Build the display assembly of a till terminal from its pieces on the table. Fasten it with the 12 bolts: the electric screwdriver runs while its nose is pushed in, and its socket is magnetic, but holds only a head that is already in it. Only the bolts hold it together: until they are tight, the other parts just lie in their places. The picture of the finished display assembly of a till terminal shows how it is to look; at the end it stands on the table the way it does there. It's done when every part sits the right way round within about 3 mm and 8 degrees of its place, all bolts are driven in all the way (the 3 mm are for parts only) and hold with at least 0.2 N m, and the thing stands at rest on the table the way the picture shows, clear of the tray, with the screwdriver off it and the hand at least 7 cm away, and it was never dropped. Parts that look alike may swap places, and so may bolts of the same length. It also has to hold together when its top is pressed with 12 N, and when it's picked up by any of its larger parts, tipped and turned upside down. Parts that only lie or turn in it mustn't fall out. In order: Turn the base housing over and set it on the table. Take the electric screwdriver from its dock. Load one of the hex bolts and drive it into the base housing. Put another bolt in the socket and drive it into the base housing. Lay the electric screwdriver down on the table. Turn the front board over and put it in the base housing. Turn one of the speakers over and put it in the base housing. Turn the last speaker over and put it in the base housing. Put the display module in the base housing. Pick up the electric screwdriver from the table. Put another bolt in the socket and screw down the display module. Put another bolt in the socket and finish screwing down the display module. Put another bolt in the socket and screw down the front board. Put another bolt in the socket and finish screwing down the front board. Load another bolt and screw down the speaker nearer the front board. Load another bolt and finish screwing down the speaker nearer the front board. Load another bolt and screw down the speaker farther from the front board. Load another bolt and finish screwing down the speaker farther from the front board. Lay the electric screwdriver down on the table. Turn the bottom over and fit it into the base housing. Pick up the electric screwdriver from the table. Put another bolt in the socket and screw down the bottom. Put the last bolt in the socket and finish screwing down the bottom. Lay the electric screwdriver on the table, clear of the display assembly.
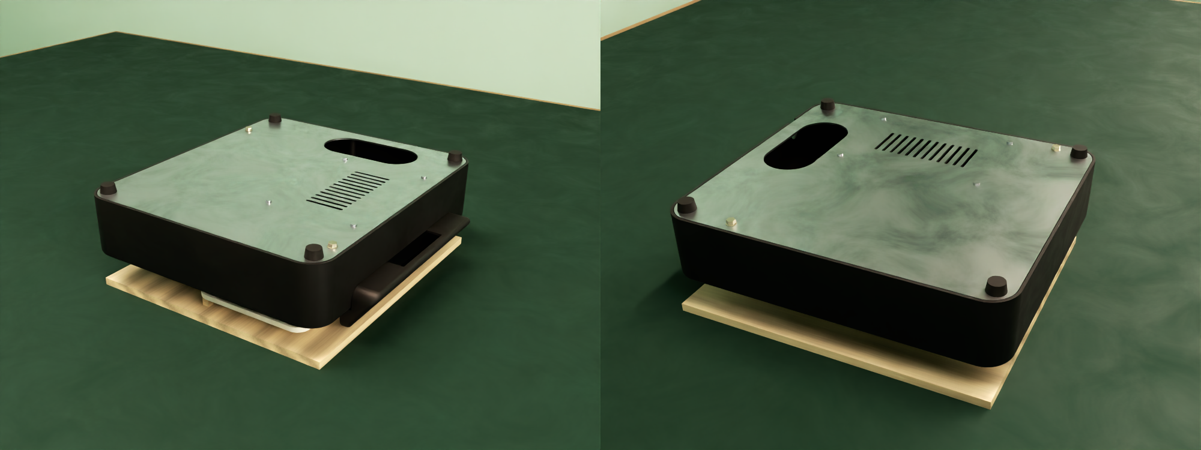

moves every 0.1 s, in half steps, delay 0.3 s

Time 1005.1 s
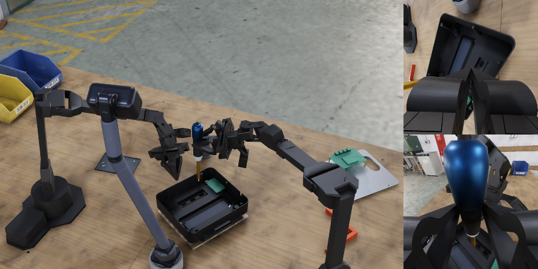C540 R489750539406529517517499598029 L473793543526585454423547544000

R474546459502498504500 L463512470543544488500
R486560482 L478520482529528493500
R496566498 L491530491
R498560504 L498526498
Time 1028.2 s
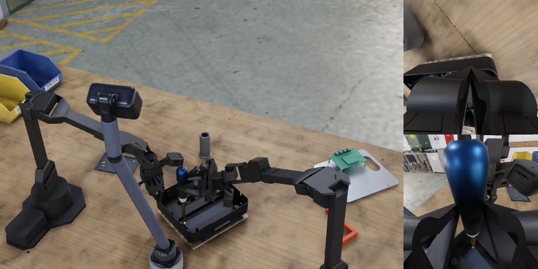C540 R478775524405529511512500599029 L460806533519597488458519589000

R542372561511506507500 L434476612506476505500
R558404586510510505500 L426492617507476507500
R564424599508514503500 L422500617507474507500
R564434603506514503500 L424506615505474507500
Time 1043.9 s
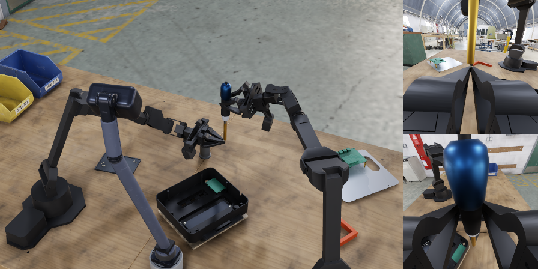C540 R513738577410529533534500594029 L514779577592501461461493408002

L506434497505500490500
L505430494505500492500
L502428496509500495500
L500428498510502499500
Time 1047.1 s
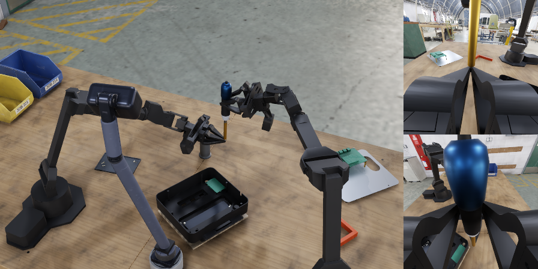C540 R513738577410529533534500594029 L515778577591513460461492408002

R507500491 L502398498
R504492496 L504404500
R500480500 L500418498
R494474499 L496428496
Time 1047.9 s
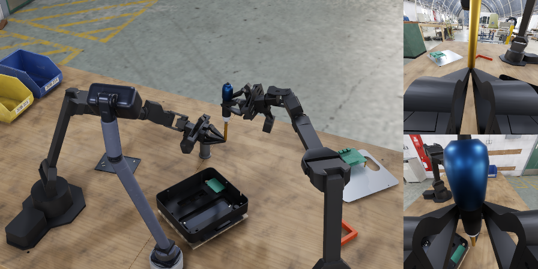C540 R514738576410527534535499594029 L515778577591514460461493408002

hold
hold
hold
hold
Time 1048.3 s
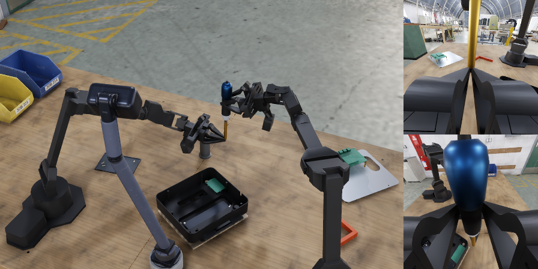C540 R513738577410528534535500594029 L515777577591512461461493408002

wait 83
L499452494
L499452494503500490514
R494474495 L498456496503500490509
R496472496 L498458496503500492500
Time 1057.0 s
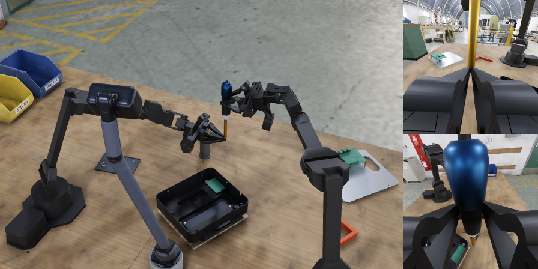C540 R513737577410528533535500594029 L515777577591512461462493408002

L498460498
R497470490506500505500 L494462501
R496460476508500505500 L477466508505502492500
R494456461510500505500 L463472512509506493500
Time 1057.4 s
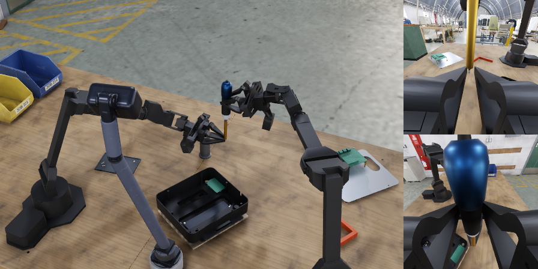C540 R513737577410528533535500594029 L515776577591512461461494408011

R495462451512500505500 L455470509521516490500
R495466447 L457472504535528492500
R495476449 L459494484549544495500
R495486449 L463506470561560498500
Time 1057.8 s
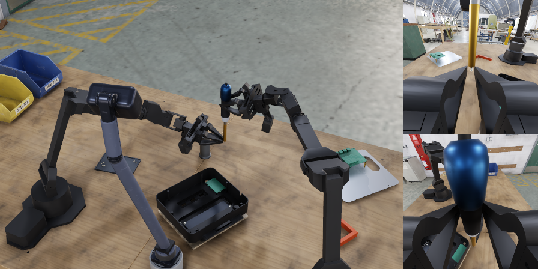C540 R513739575410529533535501594029 L512778577590513459459495409011

R493492447508502505500 L460516460572572499500
R492496445 L454526457578580500500
R492502443 L448528458584584501500
R490510443508502505500 L446522456586586501489
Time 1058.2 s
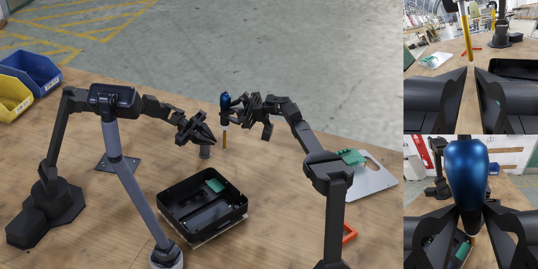C540 R512744570410528533534499594029 L505780575578525443438517423011

R491520447504504504500 L446508456589584499500
R493534455502504504500 L446500458591584499500
R493552471 L448498462591582499500
R495560485 L447496466590580501500
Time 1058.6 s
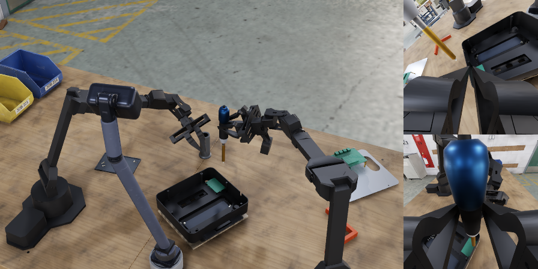C540 R511752562411529534535499594029 L497786568547555432413541473000

R502548496 L447498468590576503500
R506538505 L449500473586568505500
R507520507 L456498479576560504500
R509506507 L465500486564550503500
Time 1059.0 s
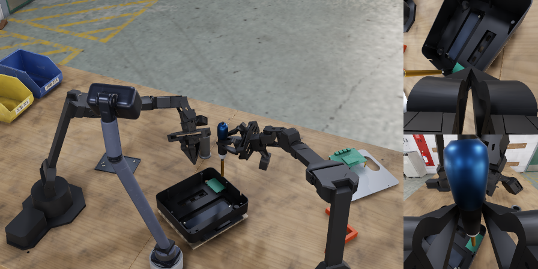C540 R510764558411529534535498593029 L487793562516586451413535534000

L476504496548536503500
R504488502502502504500 L484512498534524501500
L492522501520514500500
L498528502
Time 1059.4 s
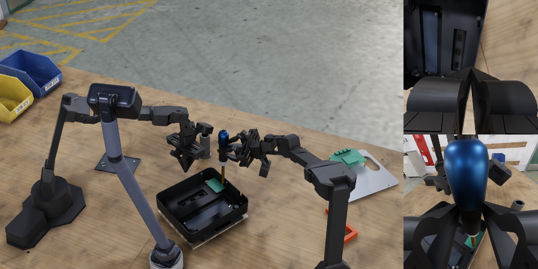C540 R511770558411529535536499593029 L480798558500599486430510571000

L500520502
hold
hold
hold
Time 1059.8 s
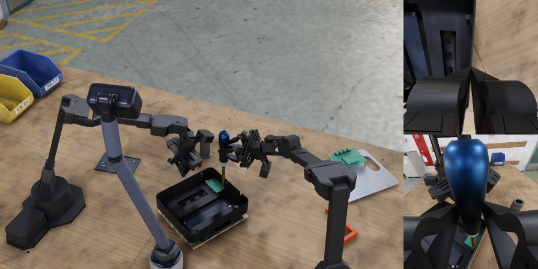C540 R511771558411529535536499593029 L479803558497600497436501576000

hold
hold
hold
hold
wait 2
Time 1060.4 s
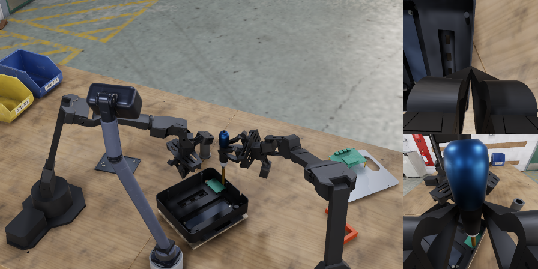C540 R511771558411529535536499593029 L478804558498600497436500576000

hold
hold
hold
hold
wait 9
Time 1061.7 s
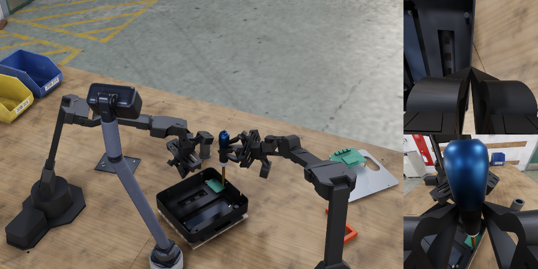C540 R511771558411529535536499593029 L478804558498600497436500576000

hold
hold
hold
hold
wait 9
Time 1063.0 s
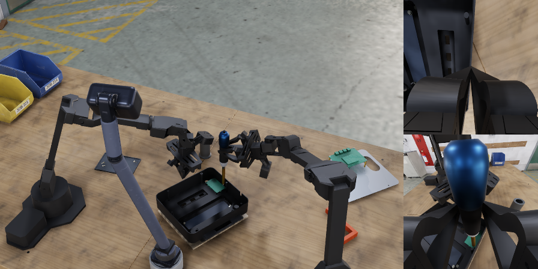C540 R511771558411529535536500593029 L478804558498600497436500577000

hold
hold
hold
hold
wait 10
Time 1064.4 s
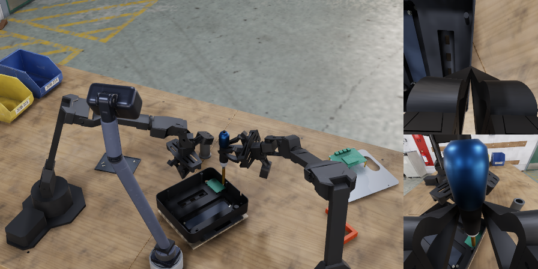C540 R511771558411529535536500593029 L478804558498600497436500577000

hold
hold
hold
hold
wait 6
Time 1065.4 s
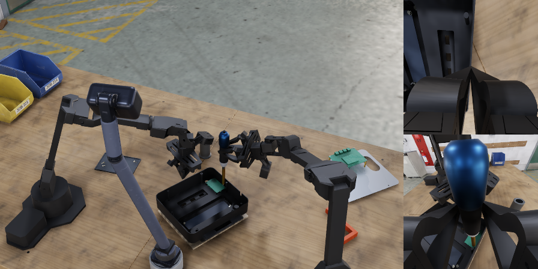C540 R511771558411529535536500593029 L478804558497600497436500577000

R500480502 L502492500
R502486500 L502486500
R504492498 L500480500
R506494499
R506492501
R504490502
R504490502
R502490502
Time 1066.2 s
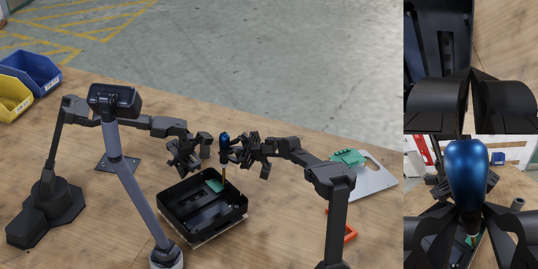C540 R511772558411529535536499593029 L478804558497600497436500577000

R502490502
R504488502
R504488502
R506486505
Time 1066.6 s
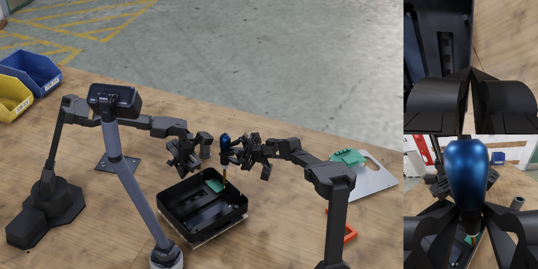C540 R512773558411529535536499593029 L478804558496600497436500577000

hold
R504486504
R500484504
R494482503
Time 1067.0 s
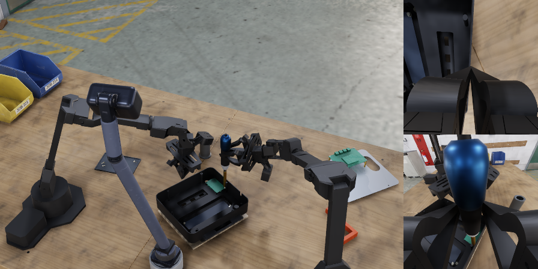C540 R512774558411529535536499593029 L478804558496600497436500577000

R489480505
R487480505
R490480503
R495480506
R501480508
hold
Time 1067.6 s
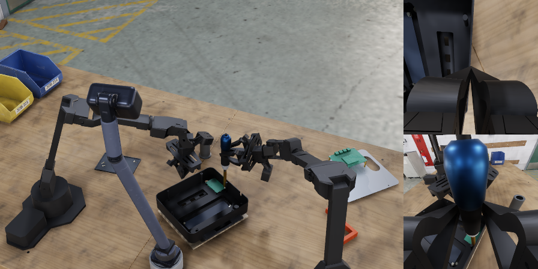C540 R512774558411529535537500593029 L478804558496600497436500577000

hold
hold
hold
hold
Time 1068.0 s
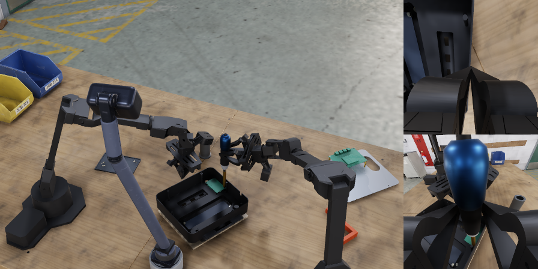C540 R512774558411529535537500593029 L478804558496600497436500577000

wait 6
R501476508
R503474510
R505474511
R507474511
hold
R501474508
R495470506
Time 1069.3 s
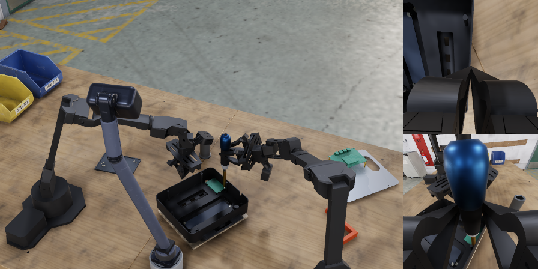C540 R512774559411529535536500593029 L478804558496600497436500577000

R491468505
hold
R492468503
R498470500
R502472500
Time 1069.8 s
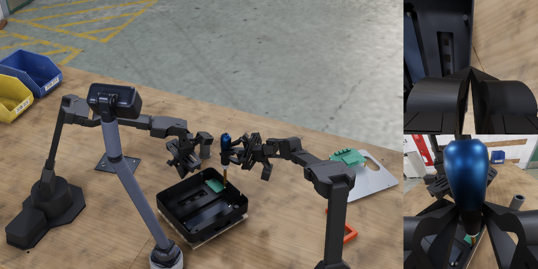C540 R512774559411530535537501593029 L478804558496600497436500577000

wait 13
R502474500
R504476502
R506478505
R505478507
hold
R498476504
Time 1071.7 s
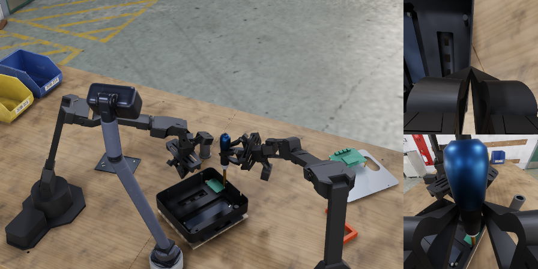C540 R512774559411530535536500593029 L478804558496600497436500577000

R494472503
R492472503
hold
R495472506
R499474506
hold
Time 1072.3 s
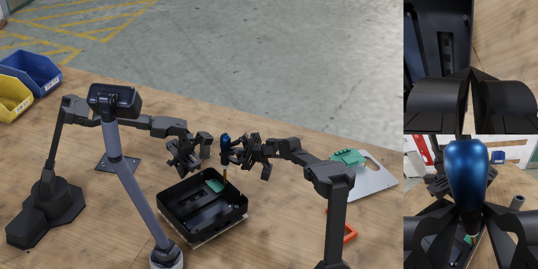C540 R512774559411530535536500593029 L478804558496600497436500577000

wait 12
R500464504
R496446500510500505500
R492428495512500505500
R489416493516500506500
R489416491
R493436491514500505500
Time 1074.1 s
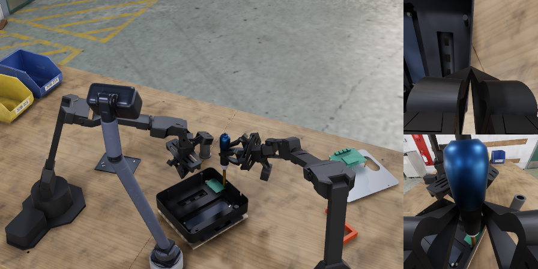C540 R512774559411530535537501593029 L478804558496600497436500577000

R499454494510500505500
R502460496
hold
hold
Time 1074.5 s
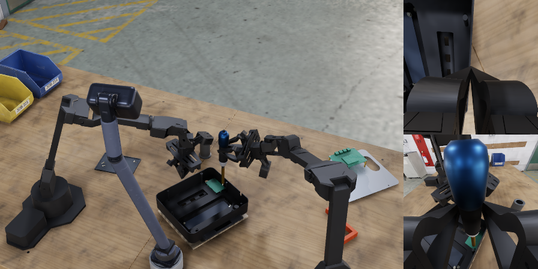C540 R511770558411529535536500593029 L478804558496600497436500577000

hold
hold
hold
hold
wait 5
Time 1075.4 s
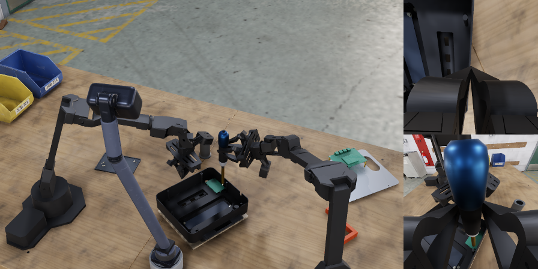C540 R511770558411529535536499593029 L478804558496600497436500577000

hold
hold
hold
hold
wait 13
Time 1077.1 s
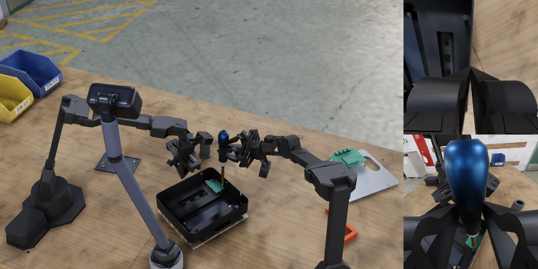C540 R511770558411529535536499593029 L478804558496600497436500577000

hold
hold
hold
hold
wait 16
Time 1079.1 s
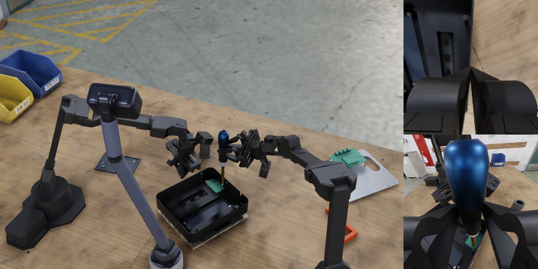C540 R511770558411529535536499593029 L478804558496600497436500577000

hold
hold
hold
hold
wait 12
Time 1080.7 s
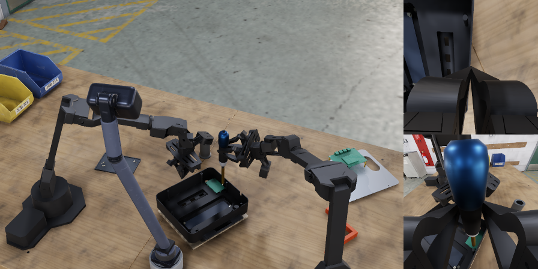C540 R511770558411529535536499593029 L478804558496600497436500577000

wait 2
R504472498
R506488497
R509500495
R508502497
R506500499
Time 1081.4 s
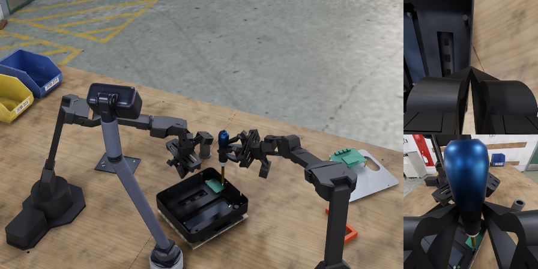C540 R511770558411529535536499593029 L478804558496600497436500577000

R504496500
R504492502
R504490502
R504490504
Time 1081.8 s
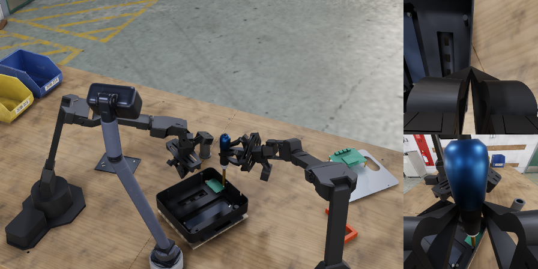C540 R512773557411528535536497593029 L478804558496600497436500577000

hold
R504486502
R504488502
hold
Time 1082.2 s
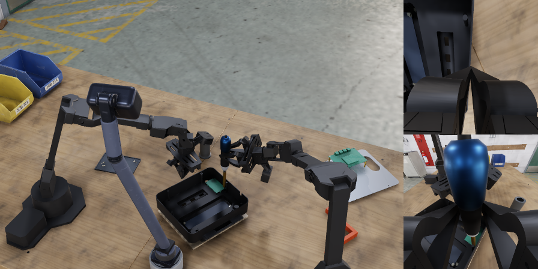C540 R512774557411527535536497593029 L478804558496600497436500577000

hold
R499486506
R493482507
R489480507
hold
R491480505
R499480508
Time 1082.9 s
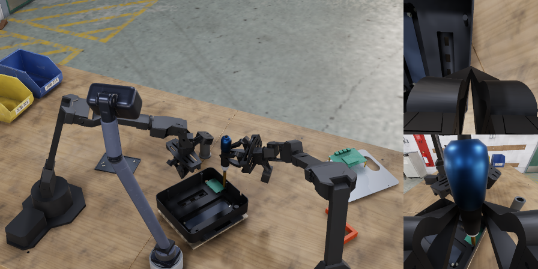C540 R512774557410527535536498593029 L478804558496600497436500577000

R503480508
hold
hold
hold
